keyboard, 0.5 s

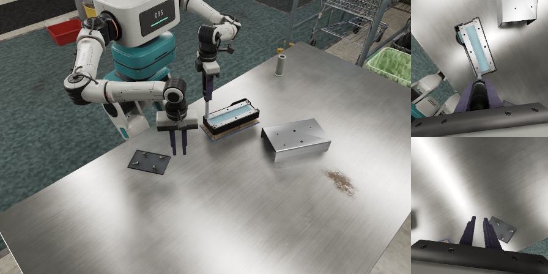R -81 831 773, 0 100 0, -99 0 -10, 22. L 16 796 1050, 0 100 0, 31 0 -95, 31. Base. Camera 1745, 1 70 71, 100 -1 0

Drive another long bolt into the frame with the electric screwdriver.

L> f3 x17
